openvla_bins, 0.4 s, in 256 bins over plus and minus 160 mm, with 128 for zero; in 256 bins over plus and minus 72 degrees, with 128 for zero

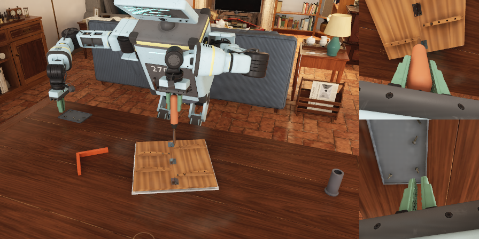R -609 -53 1571, -5 87 49, -16 48 -86, 9. L -21 -50 1225, -1 87 49, -94 -17 29, 32. Base. Camera 784, 1 -87 -50

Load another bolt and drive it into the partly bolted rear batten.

128 130 129 129 128 128 22 128 128 128 128 128 128 1 128 128 128
